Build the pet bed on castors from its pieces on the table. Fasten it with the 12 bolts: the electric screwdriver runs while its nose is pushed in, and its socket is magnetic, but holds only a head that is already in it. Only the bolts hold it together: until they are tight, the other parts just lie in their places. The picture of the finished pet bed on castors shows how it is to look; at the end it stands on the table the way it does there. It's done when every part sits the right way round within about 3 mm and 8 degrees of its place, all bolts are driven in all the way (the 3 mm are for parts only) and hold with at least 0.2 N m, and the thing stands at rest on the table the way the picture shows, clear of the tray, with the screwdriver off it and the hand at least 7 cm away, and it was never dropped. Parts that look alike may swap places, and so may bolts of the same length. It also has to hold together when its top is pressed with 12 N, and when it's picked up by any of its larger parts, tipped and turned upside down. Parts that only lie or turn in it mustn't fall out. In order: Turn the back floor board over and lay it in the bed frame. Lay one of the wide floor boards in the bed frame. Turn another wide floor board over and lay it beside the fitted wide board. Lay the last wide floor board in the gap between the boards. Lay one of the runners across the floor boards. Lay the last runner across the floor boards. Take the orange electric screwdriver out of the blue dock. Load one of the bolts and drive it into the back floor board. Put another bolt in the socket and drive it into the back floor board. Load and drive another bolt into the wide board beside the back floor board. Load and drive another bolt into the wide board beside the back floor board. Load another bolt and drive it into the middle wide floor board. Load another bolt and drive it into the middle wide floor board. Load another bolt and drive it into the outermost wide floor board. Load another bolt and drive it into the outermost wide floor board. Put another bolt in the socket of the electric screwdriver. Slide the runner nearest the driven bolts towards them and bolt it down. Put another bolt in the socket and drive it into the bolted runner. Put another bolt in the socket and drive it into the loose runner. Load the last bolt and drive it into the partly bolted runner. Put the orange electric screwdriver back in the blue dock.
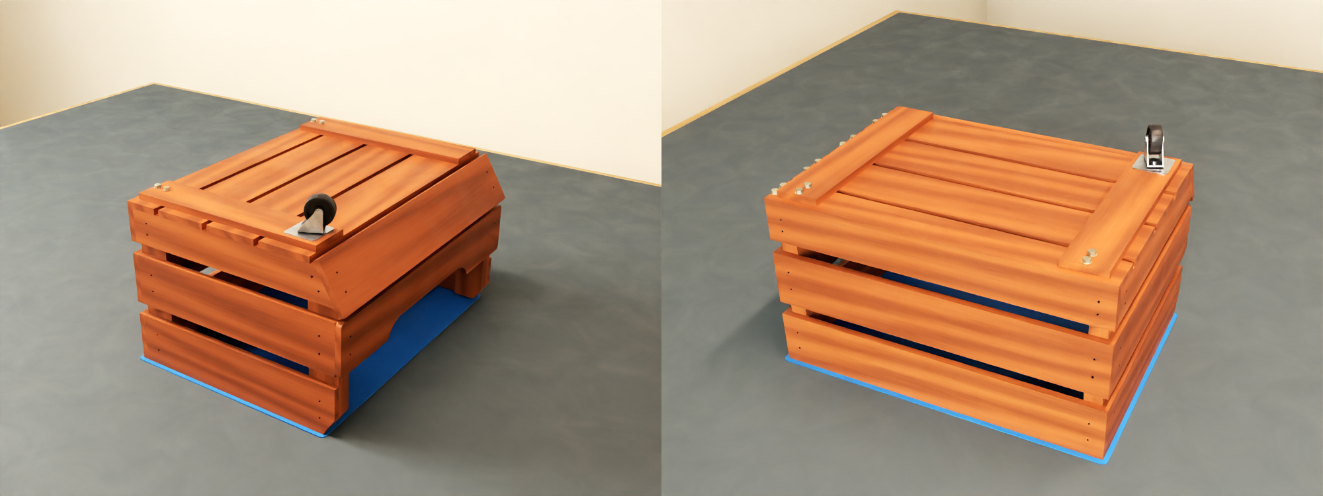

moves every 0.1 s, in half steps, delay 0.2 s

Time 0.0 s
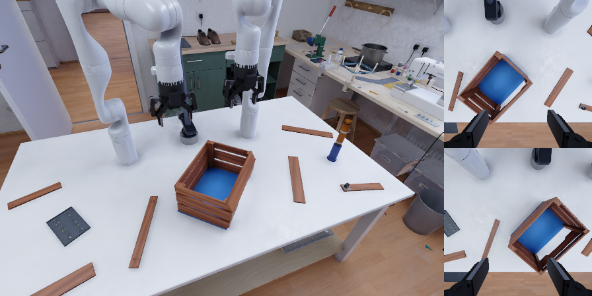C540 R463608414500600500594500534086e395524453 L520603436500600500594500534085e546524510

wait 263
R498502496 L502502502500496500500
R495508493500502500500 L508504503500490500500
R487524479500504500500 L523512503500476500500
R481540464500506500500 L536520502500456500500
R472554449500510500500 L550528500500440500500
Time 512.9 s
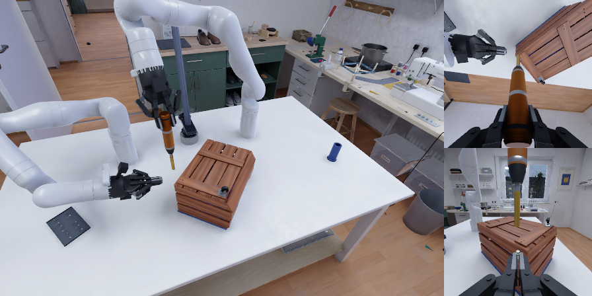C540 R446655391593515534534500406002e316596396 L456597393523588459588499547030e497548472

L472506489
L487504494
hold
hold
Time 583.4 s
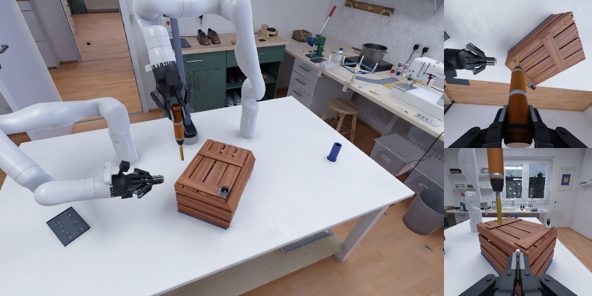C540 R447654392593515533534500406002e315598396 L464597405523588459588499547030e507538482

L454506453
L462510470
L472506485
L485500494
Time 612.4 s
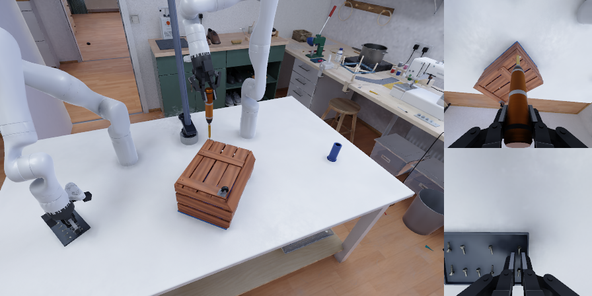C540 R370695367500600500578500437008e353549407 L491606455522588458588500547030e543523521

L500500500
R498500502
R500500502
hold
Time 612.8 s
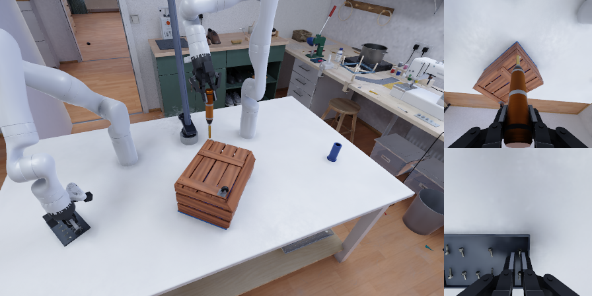C540 R370695368500600500578500437008e353549407 L491607455522588458588500547030e543523521

R500502500
R500504500
hold
hold
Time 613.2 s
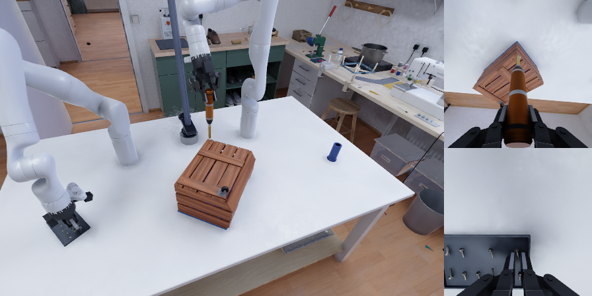C540 R370696368500600500578500437008e353549406 L491607455522588458588500547030e544523521

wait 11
L500500500
hold
L500502502
L500502502
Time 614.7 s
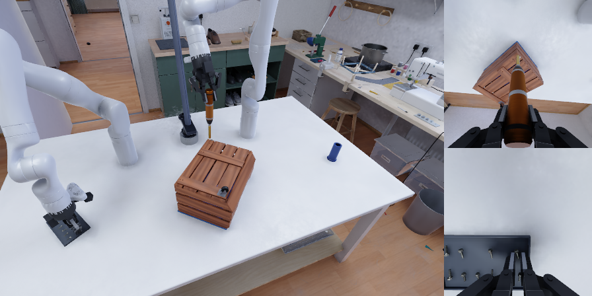C540 R370696368500600500578500437008e353549406 L491607455522588458588500547030e544523521

L500504502
L500504500
L500504500
L502504500
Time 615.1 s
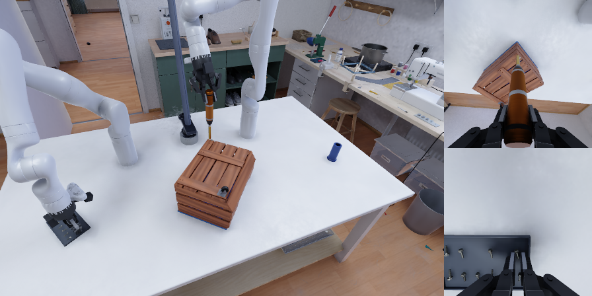C540 R370696368500600500578500437008e353549406 L491608455522588458588500547030e544523521

L504508501
L502510502
L502510502
hold
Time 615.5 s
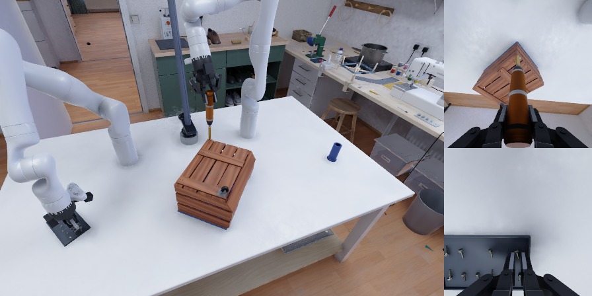C540 R370696368500600500578500437008e353549406 L491608456521588458588501547030e544523521

hold
hold
hold
hold
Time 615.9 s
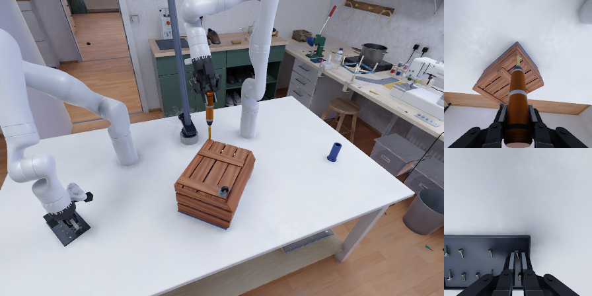C540 R370696368500600500578500437008e353549406 L491609456522588458588501547030e544523521

hold
hold
hold
hold
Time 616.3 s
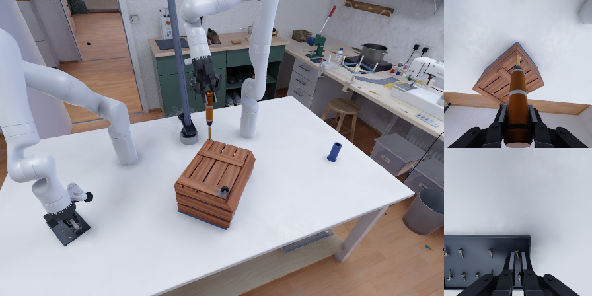C540 R370696368500600500578500437008e353549406 L491609456522588458588501547030e544523521

hold
hold
hold
hold
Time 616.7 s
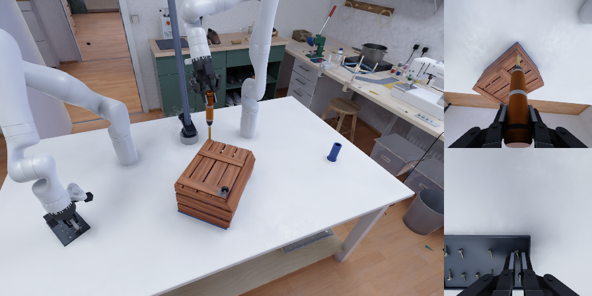C540 R370696368500600500578500437008e353549406 L491609456522588458588501547030e544523521

hold
hold
hold
hold
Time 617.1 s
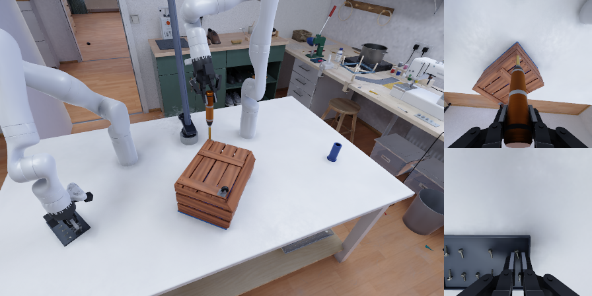C540 R370696368500600500578500437008e353549406 L491609456522588458588501547030e544523521

hold
hold
hold
hold
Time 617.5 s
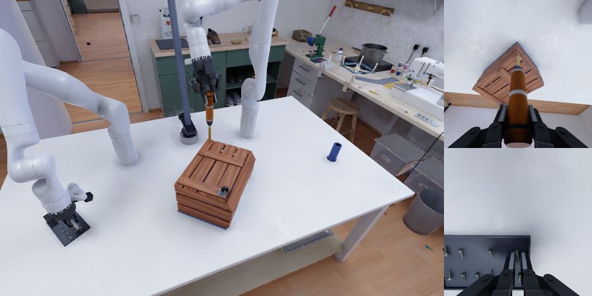C540 R370696368500600500578500437008e353549406 L491609456522588458588501547030e544523521

hold
R500500500500500500492
hold
hold
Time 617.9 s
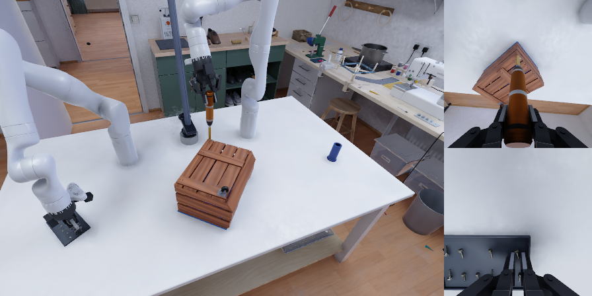C540 R370696368500600500578500437007e353549406 L491609456522588458588501547030e544523521

hold
hold
hold
hold
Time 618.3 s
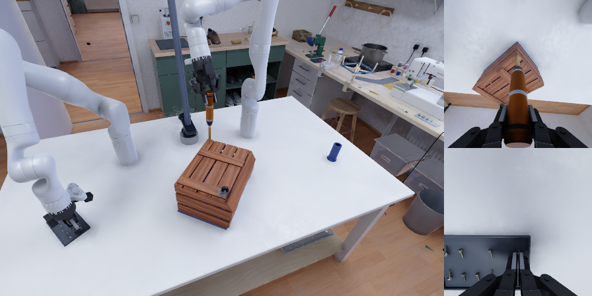C540 R370696368500600500578500437002e353549406 L491609456522588458588501547030e544523521

hold
hold
hold
hold
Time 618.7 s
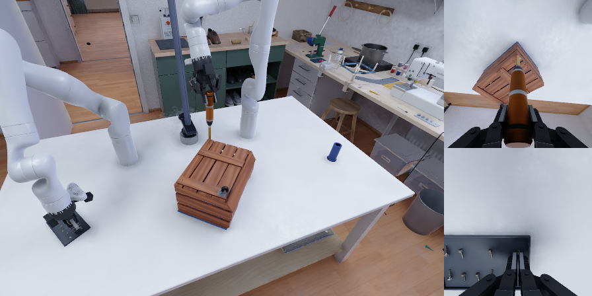C540 R370696368500600500578500437002e353549406 L491609456522588458588501547030e544523521

hold
hold
hold
hold
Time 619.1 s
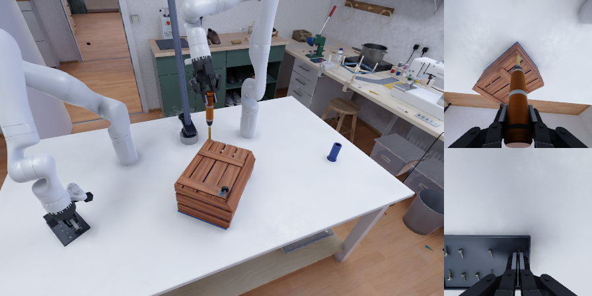C540 R370696368500600500578500437002e353549406 L491609456522588458588501547030e544523521

R500500500500500500506
hold
hold
hold
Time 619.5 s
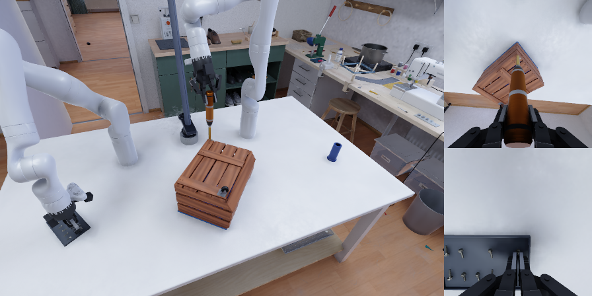C540 R370696368500600500578500437002e353549406 L491609456522588458588501547030e544523521

hold
hold
hold
hold
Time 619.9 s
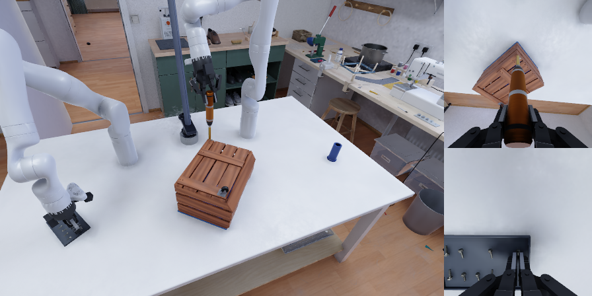C540 R370696368500600500578500437002e353549406 L491609456522588458588501547030e544523521

hold
hold
hold
hold
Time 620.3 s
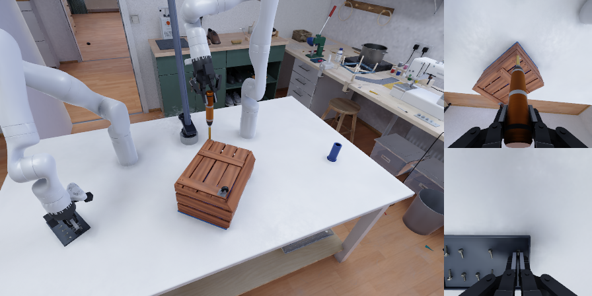C540 R370696368500600500578500437002e353549406 L491609456522588458588501547030e544523521

hold
hold
hold
hold
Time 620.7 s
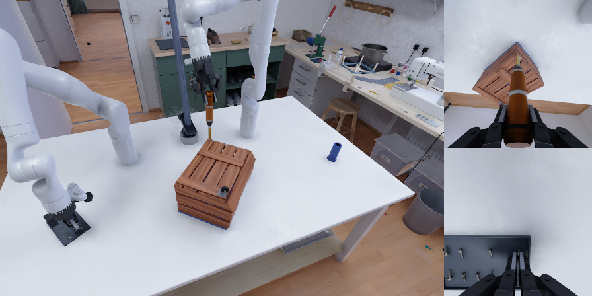C540 R370696368500600500578500437002e353549406 L491609456522588458588501547030e544523521

hold
hold
hold
hold
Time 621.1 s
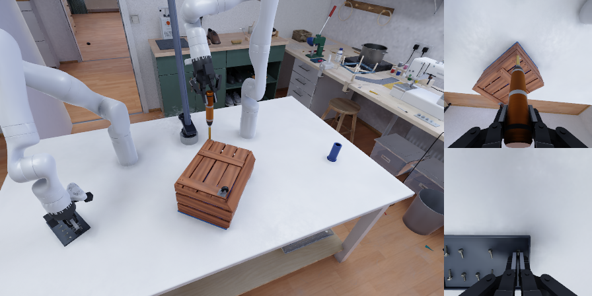C540 R370696368500600500578500437002e353549406 L491609456522588458588501547030e544523521

hold
hold
hold
hold
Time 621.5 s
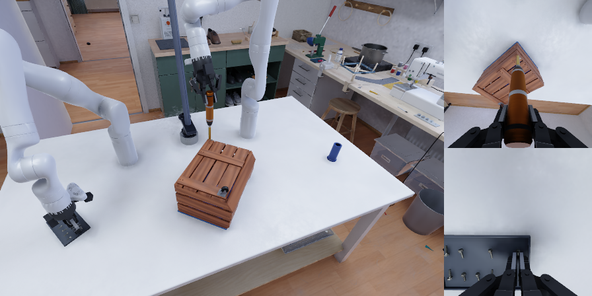C540 R370696368500600500578500437002e353549406 L491609456522588458588501547030e544523521

hold
hold
hold
hold
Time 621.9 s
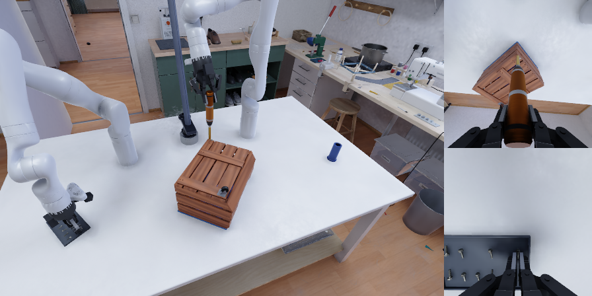C540 R370696368500600500578500437002e353549406 L491609456522588458588501547030e544523521

hold
hold
hold
hold
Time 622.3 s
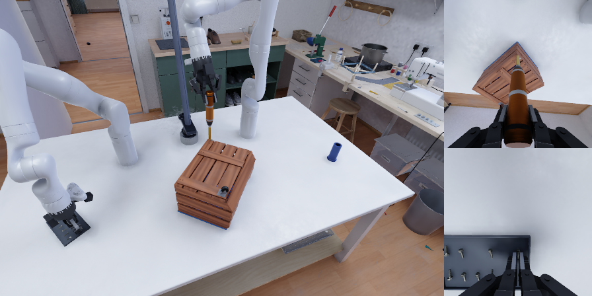C540 R370696368500600500578500437002e353549406 L491609456522588458588501547030e544523521

hold
hold
hold
hold
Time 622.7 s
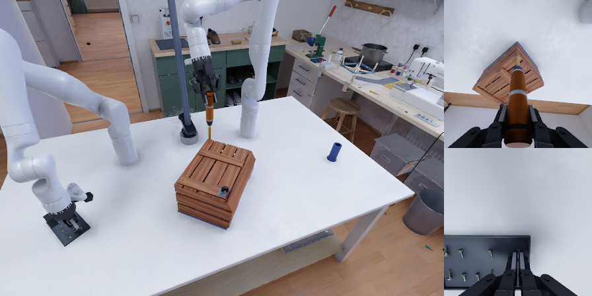C540 R370696368500600500578500437002e353549406 L491609456522588458588501547030e544523521

hold
hold
hold
hold
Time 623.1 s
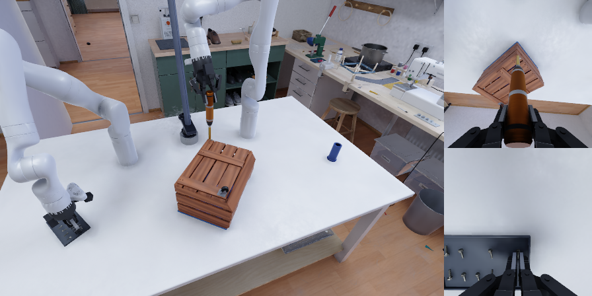C540 R370696368500600500578500437002e353549406 L491609456522588458588501547030e544523521

hold
hold
hold
hold
